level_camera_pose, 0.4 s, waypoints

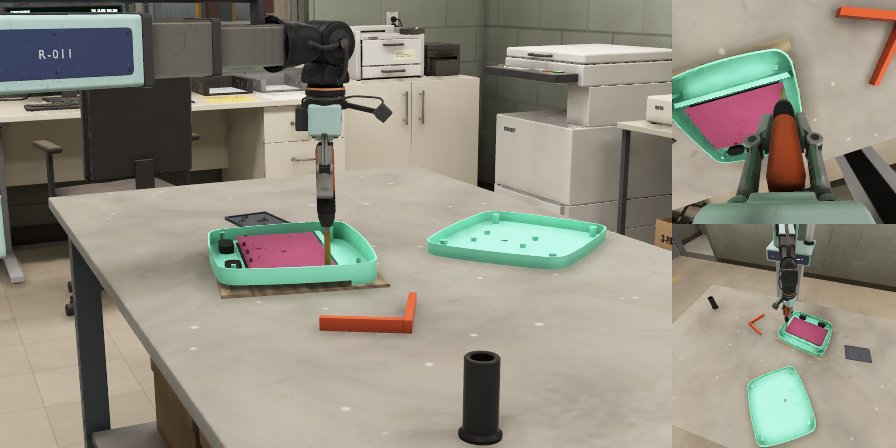R -21 308 1545, -1 100 -2, -3 -2 -100, 30. Base. Camera 473, 0 23 97, 100 1 0
R495577636499600498497498400030 B500500500

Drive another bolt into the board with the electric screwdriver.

R497580638495600493482492402020
